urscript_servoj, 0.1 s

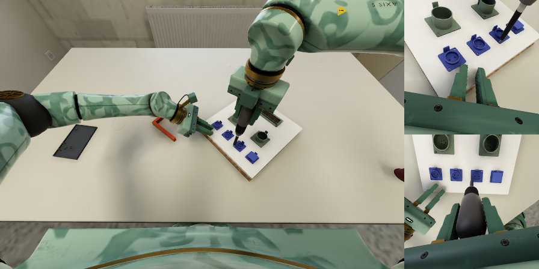R joints 113 35 -95 119 -114 105 -95, 422 -117 202, 0 0 -100, -57 -82 0, 34. L joints 84 29 -104 90 -60 34 -78, 481 -29 47, -8 -81 -58, -100 10 0, 15. Torso joints 253. Base. Head 0 58. Camera 171 0 513, 53 0 -85, 0 -100 0
servoj([1.9717, 0.6162, -1.6648, 2.0727, -1.9862, 1.8280, -1.6640]) # right
rq_move(176) # right
servoj([1.4725, 0.5135, -1.8083, 1.5750, -1.0446, 0.6010, -1.3671]) # left
rq_move(221) # left
set_torso([0.253])
set_base([0.000, 0.000, 0.0000])
set_head([0.0002, 1.0129])

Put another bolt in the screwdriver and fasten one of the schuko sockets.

servoj([1.9698, 0.6172, -1.6645, 2.0799, -1.9895, 1.8247, -1.6561]) # right
rq_move(255) # right
servoj([1.4729, 0.5093, -1.8140, 1.5705, -1.0483, 0.6017, -1.3652]) # left
